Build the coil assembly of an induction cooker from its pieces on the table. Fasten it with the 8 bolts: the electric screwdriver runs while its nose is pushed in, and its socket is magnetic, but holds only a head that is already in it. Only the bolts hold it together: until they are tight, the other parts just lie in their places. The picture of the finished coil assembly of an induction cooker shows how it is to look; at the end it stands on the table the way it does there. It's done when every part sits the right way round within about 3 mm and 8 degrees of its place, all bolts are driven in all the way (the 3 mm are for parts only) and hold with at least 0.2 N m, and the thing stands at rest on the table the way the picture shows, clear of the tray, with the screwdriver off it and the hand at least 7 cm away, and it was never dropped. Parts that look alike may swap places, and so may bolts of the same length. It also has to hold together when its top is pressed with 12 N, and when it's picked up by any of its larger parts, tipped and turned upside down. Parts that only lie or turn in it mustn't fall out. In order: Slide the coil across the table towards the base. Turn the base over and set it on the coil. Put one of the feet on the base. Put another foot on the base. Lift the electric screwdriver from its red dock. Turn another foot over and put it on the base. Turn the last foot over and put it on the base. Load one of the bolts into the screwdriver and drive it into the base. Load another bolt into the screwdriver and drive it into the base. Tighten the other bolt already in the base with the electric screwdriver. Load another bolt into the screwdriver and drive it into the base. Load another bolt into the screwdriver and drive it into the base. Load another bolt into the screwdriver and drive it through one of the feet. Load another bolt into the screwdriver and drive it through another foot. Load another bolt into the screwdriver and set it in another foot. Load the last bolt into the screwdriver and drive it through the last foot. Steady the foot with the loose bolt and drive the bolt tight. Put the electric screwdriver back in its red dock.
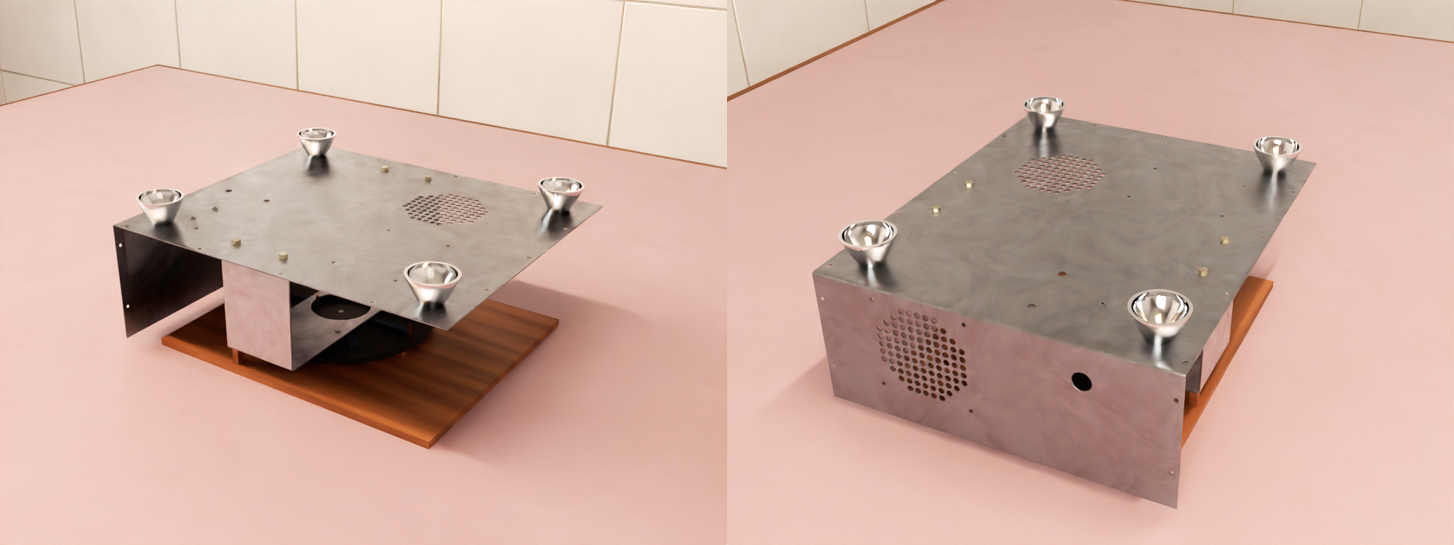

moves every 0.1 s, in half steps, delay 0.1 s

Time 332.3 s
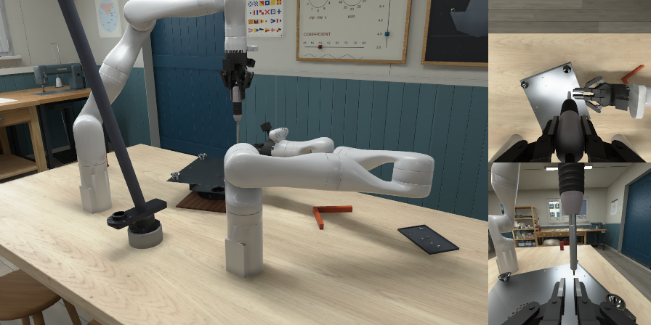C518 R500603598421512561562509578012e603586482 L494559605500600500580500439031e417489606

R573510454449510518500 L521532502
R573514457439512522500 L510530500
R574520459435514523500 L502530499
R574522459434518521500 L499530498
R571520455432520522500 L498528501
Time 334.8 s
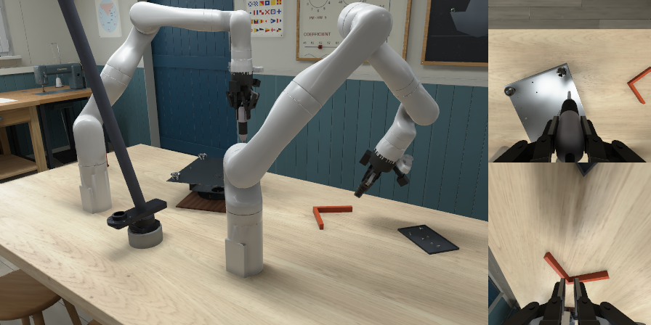C518 R591624542465589528447506415012e568500491 L497575605500600500580500439031e419491607

R559514465469552498500
R562512463472552496500
R562514463472552496500
R563514461474554494500
R560516464476554495500
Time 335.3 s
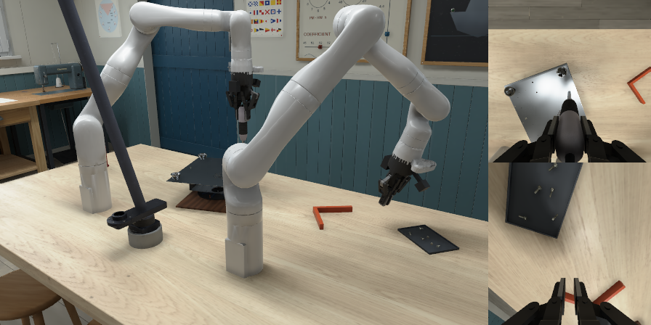C518 R609628531481597517410490457012e567501499 L497575605500600500580500439031e419491607

R562516463477556492500
R560512464479556491500
R560512464480554490500
R561516461482554489500
R551522468486550491500
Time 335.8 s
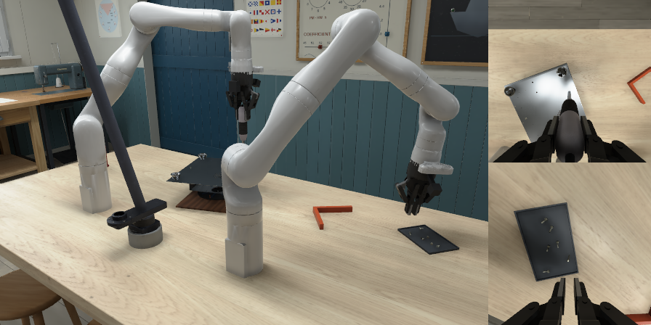C518 R624632522493600507400493503012e568504508 L497575605500600500580500439031e419491607

R546524471487544489500e512520523
R534528478490532493500
R521530488494520495496
R510524493498510497500
R503518498
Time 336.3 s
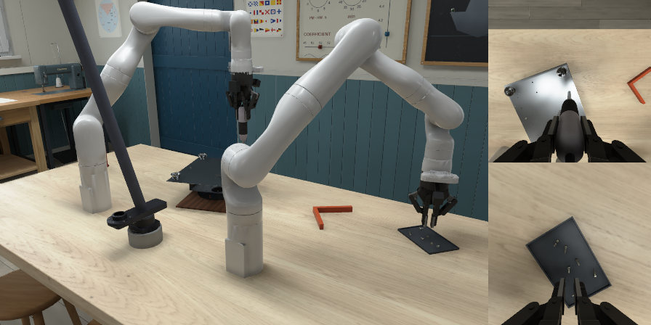C518 R632639517500600500405500530008e571509513 L497575605500600500580500439031e419491607

R500510500
R500504500
hold
R500500500
hold
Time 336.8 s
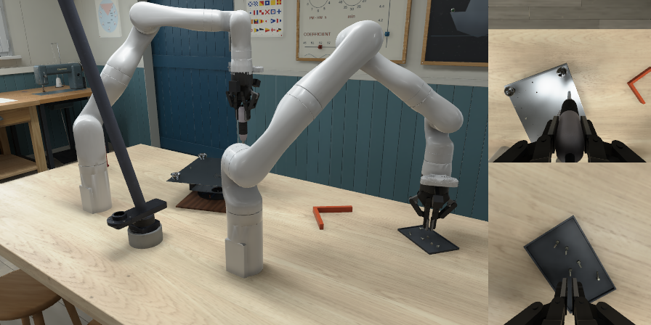C518 R632640517500600500405500530006e572510513 L497575605500600500580500439031e419491607

hold
hold
hold
hold
hold
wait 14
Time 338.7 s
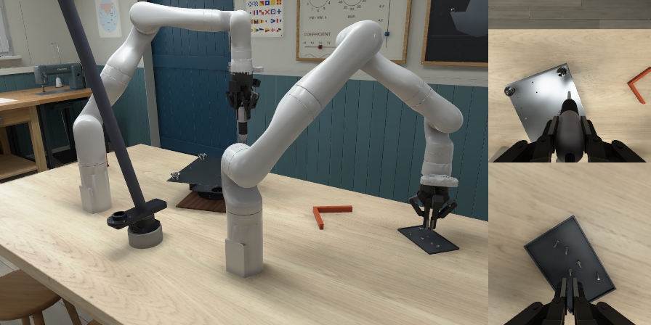C518 R632640517500600500405500530006e572510513 L497575605500600500580500439031e419491607

hold
hold
hold
hold
hold
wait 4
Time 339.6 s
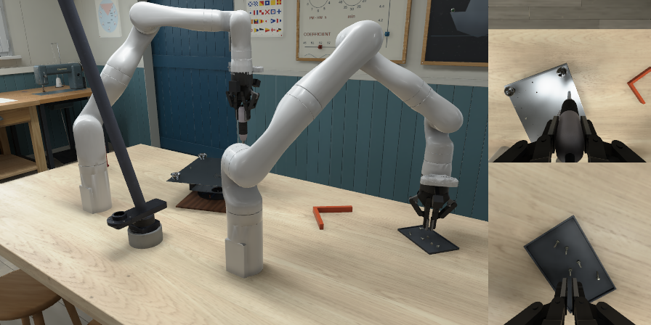C518 R632640517500600500405500530006e572510513 L497575605500600500580500439031e419491607

hold
hold
hold
hold
hold
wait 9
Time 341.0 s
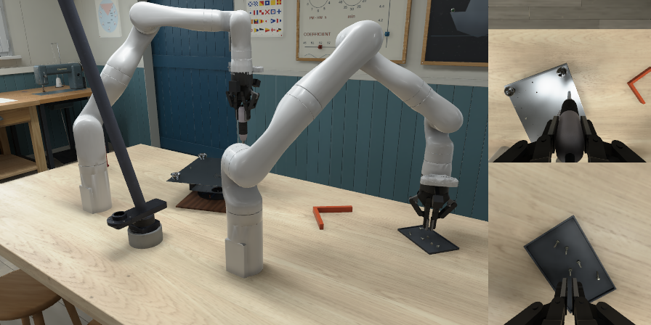C518 R632640517500600500405500530006e572510513 L497575605500600500580500439031e419491607

hold
hold
hold
hold
hold
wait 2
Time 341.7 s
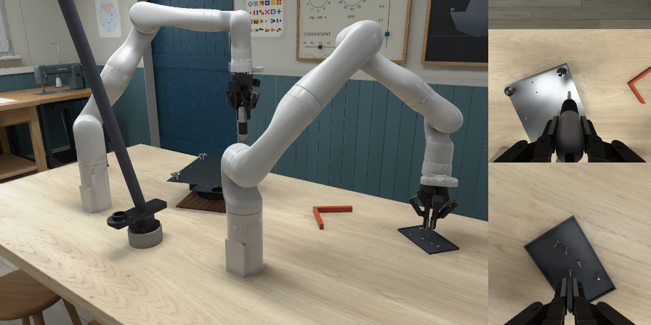C518 R632640517500600500405500530006e572510513 L497575605500600500580500439031e419491607

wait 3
R500504500 L502500499
R498510501 L500504497
R498518501500502500500 L499510498
R497522502 L499512498
R498520501500502500500 L499510498
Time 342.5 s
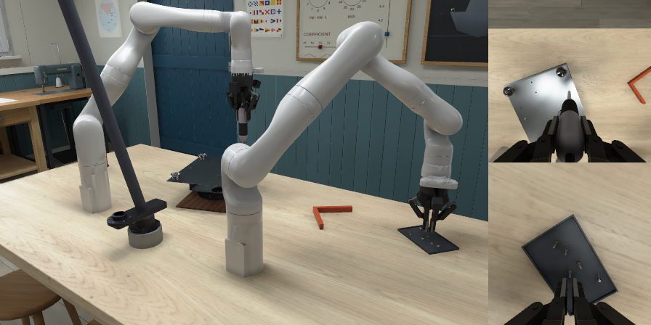C518 R632643517500600500405500531006e573511514 L497576605500600500580500439031e419491607

R500516503 L499506498e500502507
R501512502 L498504501
R500510500
L497502500
L498500497
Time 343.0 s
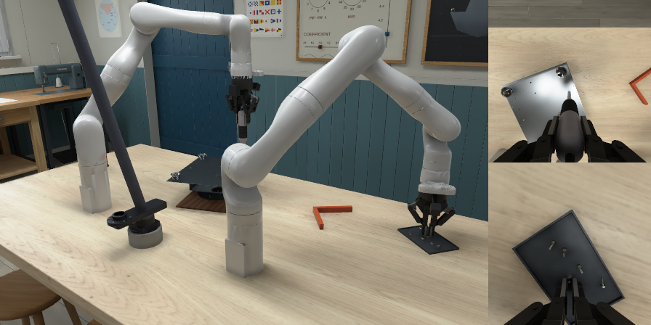C518 R632646517500600500405500531006e574513514 L497578605500600500580500439031e419491608

L499498496
R499504498500500500495 L502498496
L504500499
L504500502
R500498500 L501500504
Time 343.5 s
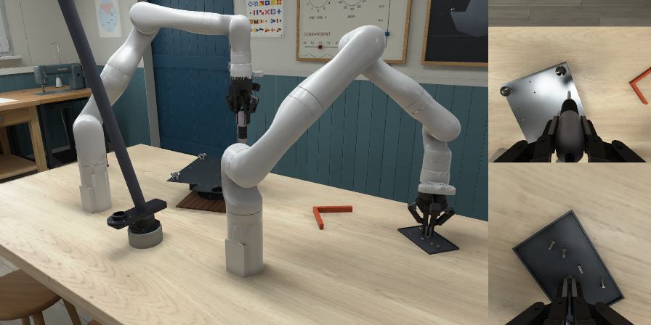C518 R632646517500600500405500531002e574513514 L497579605500600500580500439031e419491608

L497498502
L496498501
R500504500 L496500498
L499502496
hold
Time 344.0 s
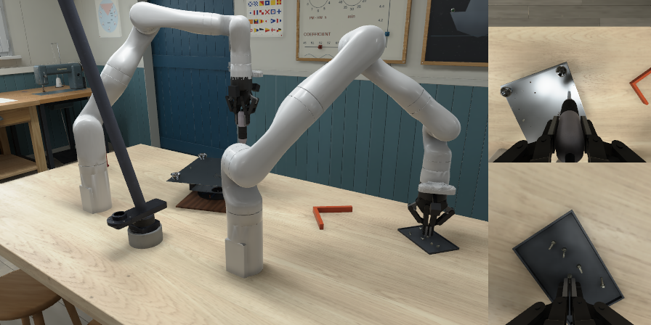C518 R632646517500600500405500531001e574513514 L497579605500600500580500439031e418491608

L504502499
L504502502
L500504503
hold
hold
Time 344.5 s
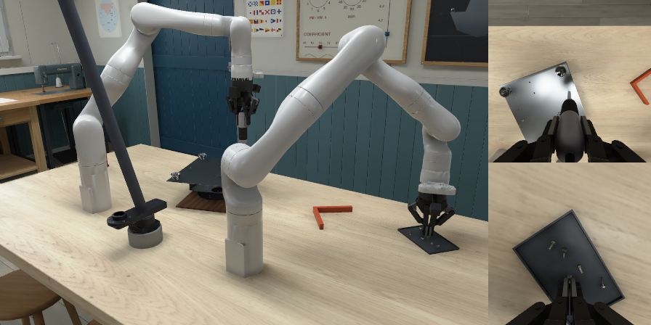C518 R632646517501600500405500531001e574513514 L497580605500600500580500439031e419491608

L499498498
hold
L502498499
L503498500
hold
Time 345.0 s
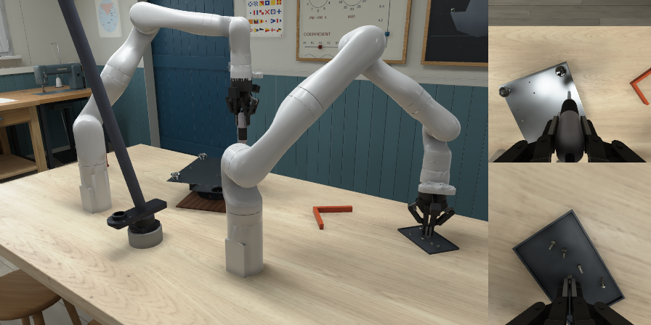C518 R632646517501600500405500531001e574513514 L497580605500600500580500439031e419491608

L500500500
hold
hold
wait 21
R499502498500500500505
R499498498 L500498503
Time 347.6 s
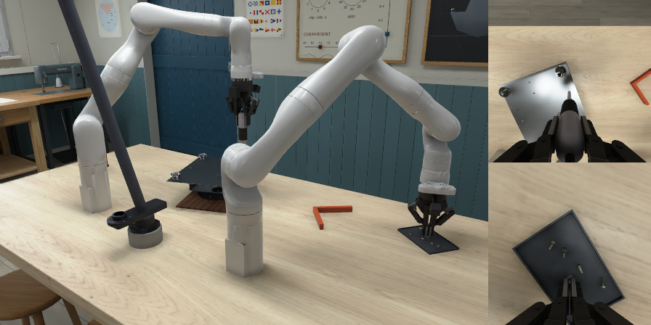C518 R632646517501600500405500531001e574513514 L497580605500600500580500439031e419491608

R499490498
R497476502501496502500 L500500503
R490464507502490503500 L497500500
R479462512506478505500 L499500498
R469466518509466509500 L500498497
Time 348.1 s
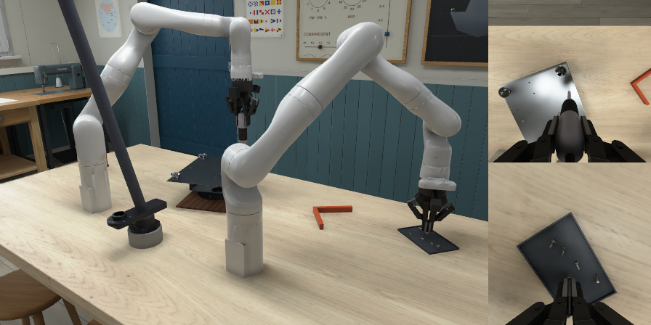C518 R629640519498600502403498523002e571509512 L497580605500600500580500440031e419491608

R458472523511454509500 L502500499501500502500
R451476528515448511500 L503500500
R449482532518444511500 L502498503
R447482533520444510500 L498498504
R445484533521444509500 L497500502
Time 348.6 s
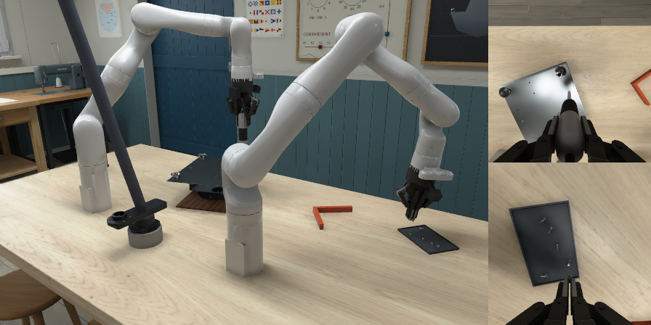C518 R618634525487599511403490480002e570504503 L497580605500600500580500439031e419491608

R448484530523444508500 L496500498
R446484532525446507500 L498502497
R444482531526446506500e504496458 L500502497
R446480532527446503500 L502504499
R448480530528448502500 L503504500
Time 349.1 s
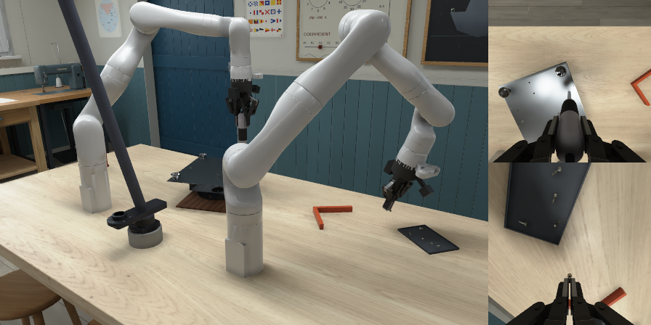C518 R603629533473594522427495432002e570503493 L497580605500600501580500440031e419491608

R446482532531448502500 L501506502
R447482529533448501500 L500510500
R446484532533450501500 L498512501
R448484530536452499500 L498512501
R446484532538452497500
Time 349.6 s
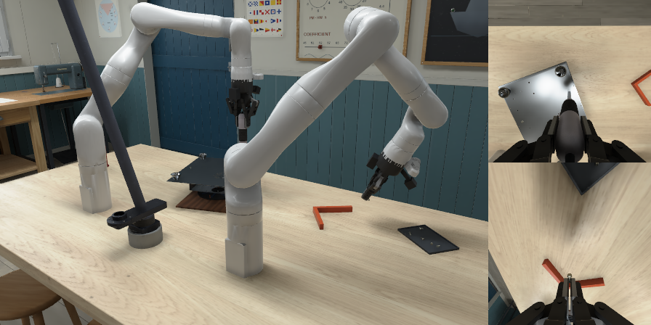C518 R589624542460586532467519408002e572504485 L497581605500600501580500439031e419491608

R446482532539452496500e515516457 L500512500
R445480533540452493500
R444482531541454495500
R444482531544456493500 L499512498
R444484531546458492500 L499508498
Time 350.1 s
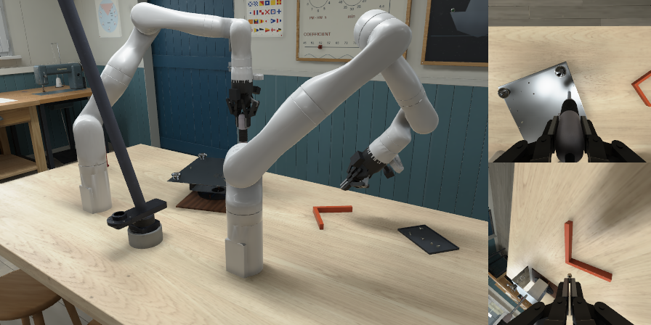C518 R575620550448575541510553416002e576508475 L497581605500600501580500440031e419491608

R445482533547458490500
R443480534547458490500 L497508500
R444478531549460489500e528544457
R445478533552462487500
R445478533555464487500
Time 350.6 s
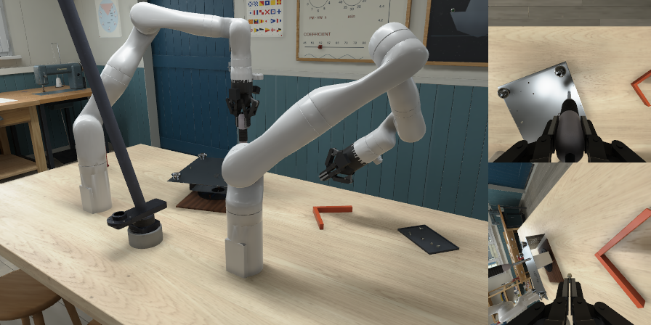C518 R560614559437561549543579456002e582518464 L497581605501600501580500439031e419491608

R444480536557466486500
R445480533558468485500
R443478534559470482500
R439478535560472481500
R436478534563472481500
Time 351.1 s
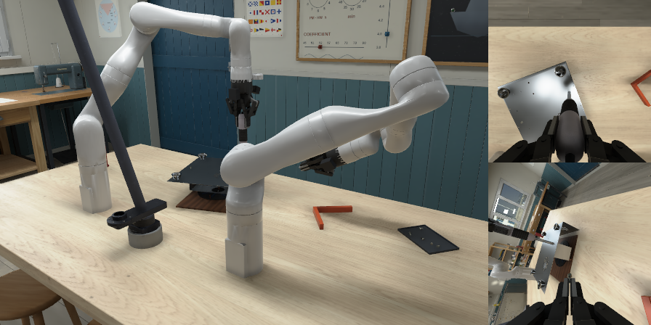C518 R544609569429543555561578517002e591537457 L497581605501600501580500440031e419491608

R436478534565476480500 L499512498
R437476536566478479500
R437476539568482478500
R435476537566484479500 L497512500
R439478532562488480500 L497514500
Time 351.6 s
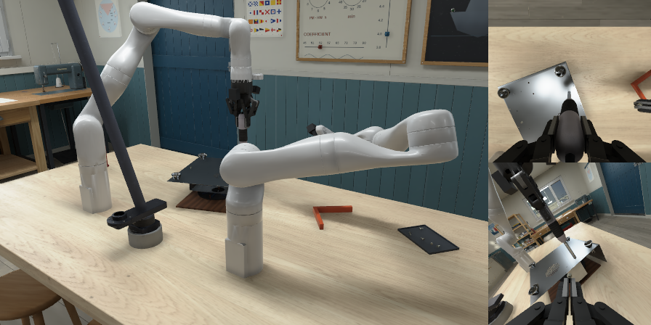C518 R527602579423523560564538567002e599566456 L497581605500600501580500440031e419491608

R448482528554490483500
R462488523541492488500 L500514500
R476494515526496491500
R487498507512498496500
L497514500
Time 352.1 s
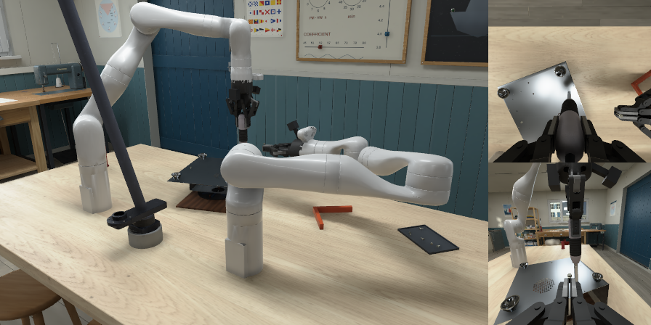C518 R517598585421509560560501580002e601584461 L497581605500600501580500440031e419491608

R501500502500500500500
hold
R500500500
hold
hold
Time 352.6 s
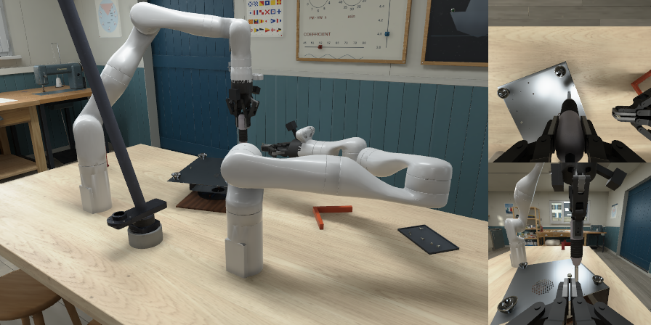C518 R516598585421509560560500580002e601584461 L497581605500600501580500440031e419491608

hold
hold
hold
hold
hold
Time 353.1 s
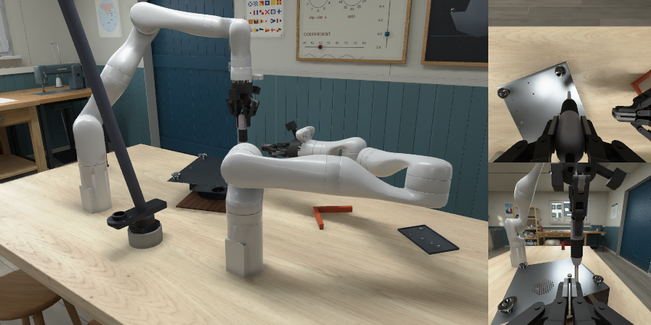C518 R516598585421509560560500580002e601584461 L497581605501600501580500440031e419491608

hold
hold
hold
hold
hold
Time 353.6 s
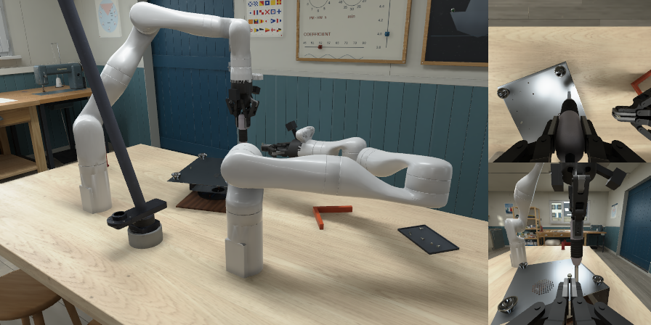C518 R516598585421509560560500580002e601584461 L497581605501600501580500440031e419491608

hold
L500516500
hold
hold
L497516500
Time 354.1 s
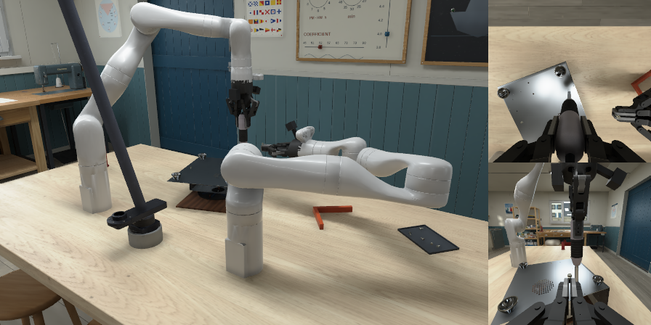C518 R516598585421509560560500580002e601584461 L497581605500600501580500440031e419491608

hold
hold
hold
hold
hold
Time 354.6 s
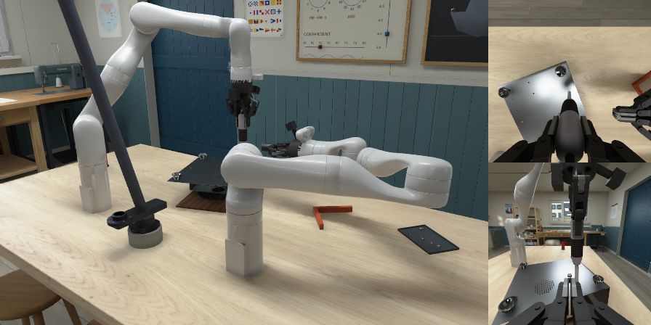C518 R516598585421509560560500580002e601584461 L497581605500600501580501440031e419491608

hold
hold
hold
hold
hold
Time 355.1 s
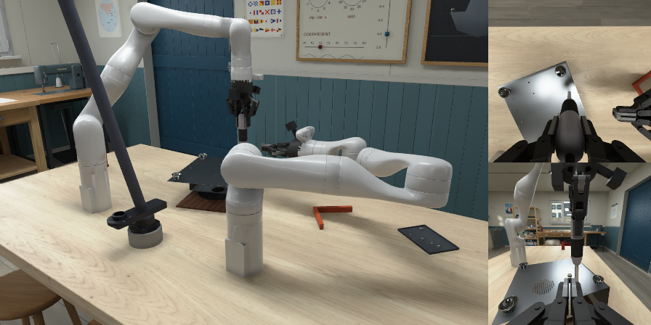C518 R516598585421509560560500580002e601584461 L497581605500600501580501440031e419491608

hold
hold
hold
hold
hold
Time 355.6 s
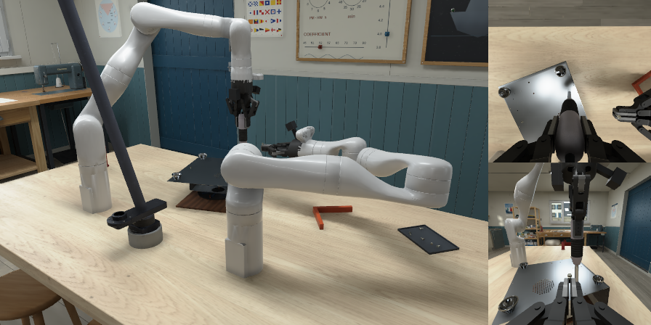C518 R516598585421509560560500580002e601584461 L497581605500600501580501440031e419491608

hold
hold
hold
hold
hold
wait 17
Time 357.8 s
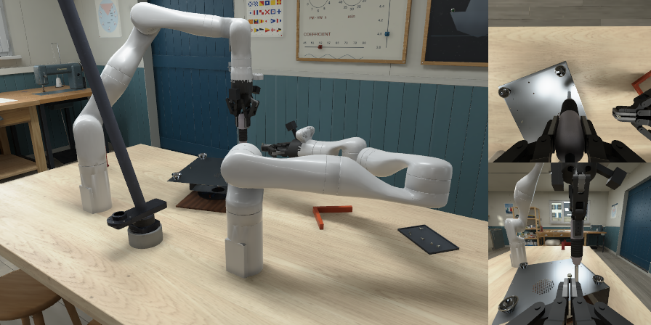C518 R516598585421509560560500580002e601584461 L497581605500600501580501440031e419491608

hold
hold
hold
hold
hold
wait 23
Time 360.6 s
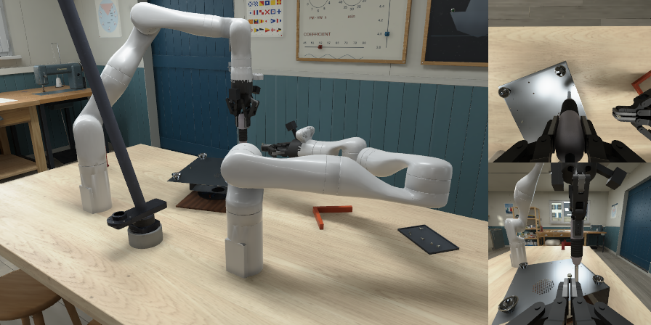C518 R516598585421509560560500580002e601584461 L497581605500600501580501440031e419491608

hold
hold
hold
hold
hold
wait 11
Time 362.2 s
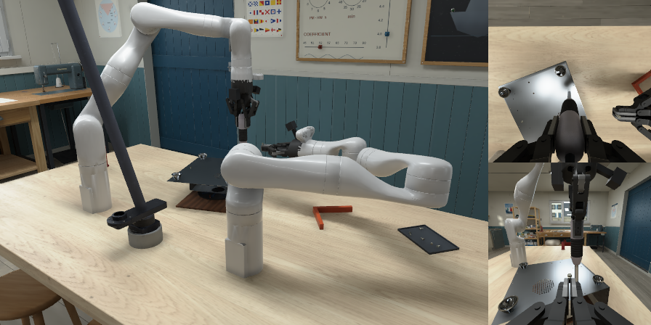C518 R516598585421509560560500580002e601584461 L497581605500600501580501440031e419491608

hold
hold
hold
hold
hold
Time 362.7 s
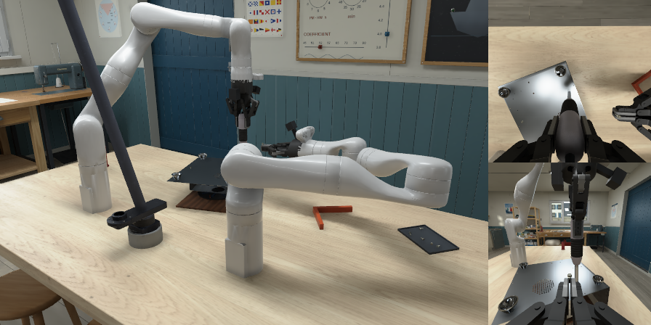C518 R516598585421509560560500580002e601584461 L497581605500600501580501440031e419491608

hold
hold
hold
hold
hold
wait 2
